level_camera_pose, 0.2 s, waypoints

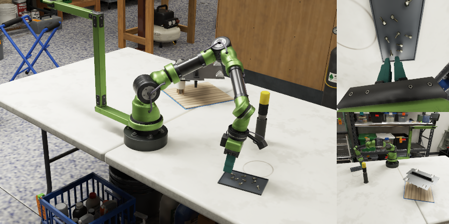R 228 826 1317, -13 99 4, -32 0 -95, 13. Camera 1618, 1 43 90, 100 -3 0
R557707579487599504468500405013

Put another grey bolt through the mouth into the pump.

R557709580488599504466500406013
